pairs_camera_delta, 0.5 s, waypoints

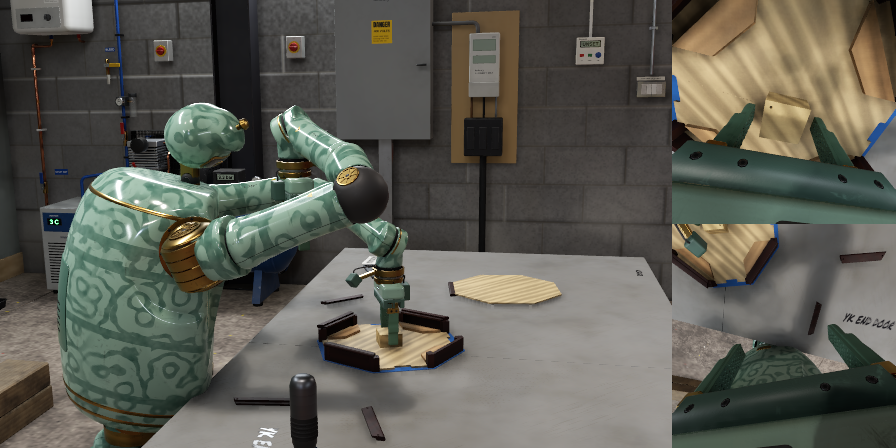R -77 27 1556, 2 98 19, 28 18 -94, 110. L 119 244 1787, 2 98 19, -14 -18 97, 74. Base. Camera 1373, -2 -98 -19

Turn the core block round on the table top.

R: position x=+0 y=+0 z=+0 | L: position x=+0 y=+4 z=+1 rotation rx=+0.4 ry=+0.1 rz=-0.3
